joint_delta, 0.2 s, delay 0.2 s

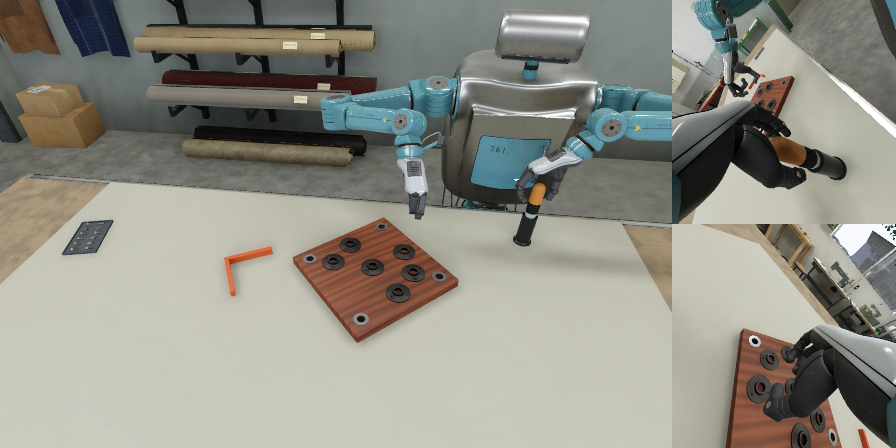R joints 88 75 -62 132 67 -75 47, 494 -279 904, 1 0 -100, 98 18 1, 23, tips 17 20 107, 17 73 107, 6 44 74. L joints 120 40 -93 131 89 -52 15, 400 28 917, 9 1 -100, -17 99 -1, 52, tips 15 -13 124, 24 -80 126, 6 -80 125. Torso joints 162. Base. Camera 1351 -308 1550, -76 -16 -63, -18 98 -3

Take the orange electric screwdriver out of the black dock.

R502500502501502498500501t500500500i500500500m500500500 L455496458511409527526500t500500500i500500500m500500500 T499 B500500500
